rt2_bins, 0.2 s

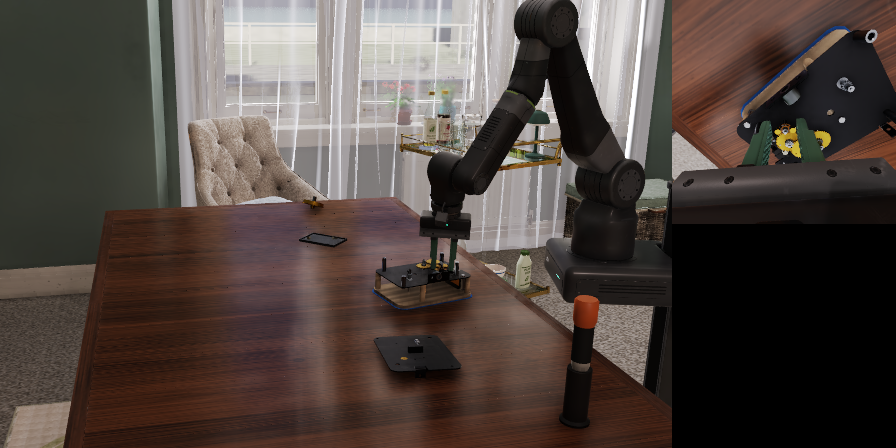R 453 143 841, 1 -12 -99, 100 -10 2, 29. Base. Camera 583 1813 1403, 7 -96 -27, -100 -7 1

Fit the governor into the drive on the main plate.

0 129 128 133 128 128 128 188 128 128 128
